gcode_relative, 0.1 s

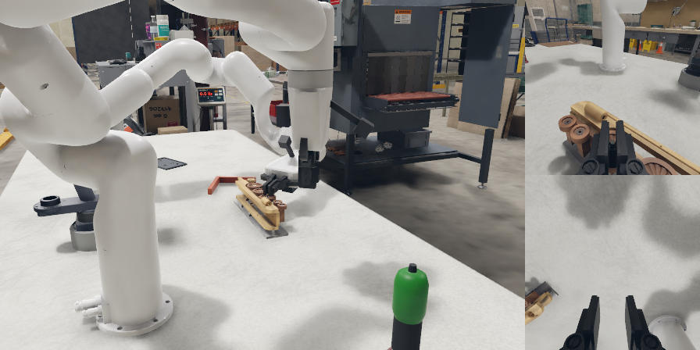R 379 -340 979, 1 0 -100, -60 -80 0, 26. L 430 -31 850, -77 -62 -15, -63 77 3, 6. Camera 37 -1019 1201, 34 90 -29, 94 -35 -1

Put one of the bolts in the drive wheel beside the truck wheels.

T2 G91 G1 X0.0 Y0.0 Z0.0 A0.0 B0.0 C0.0 S6.0
